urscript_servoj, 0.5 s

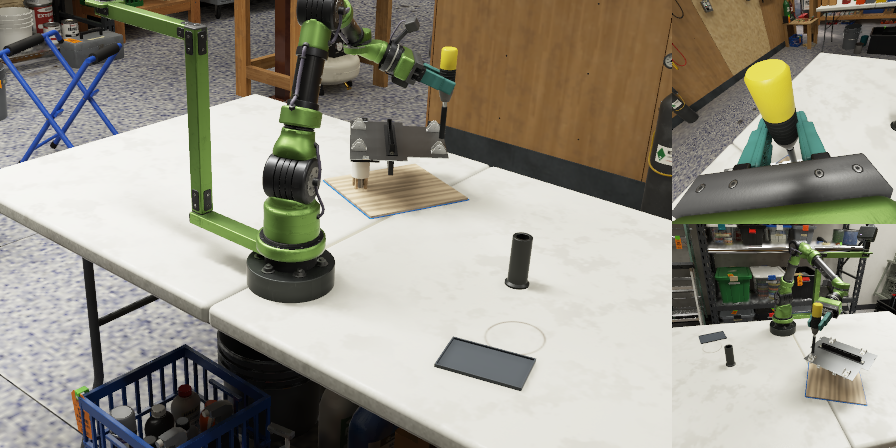R joints -19 18 5 101 -99 78 -89, 503 7 1048, 59 -70 -41, -76 -65 0, 35. Camera -1131 -1054 1618, 69 58 -43, 65 -76 3
servoj([-0.3244, 0.3142, 0.0943, 1.7622, -1.7264, 1.3598, -1.5600])
rq_move(161)

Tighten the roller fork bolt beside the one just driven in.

servoj([-0.3401, 0.3228, 0.0865, 1.7847, -1.7703, 1.3750, -1.5196])
rq_move(188)
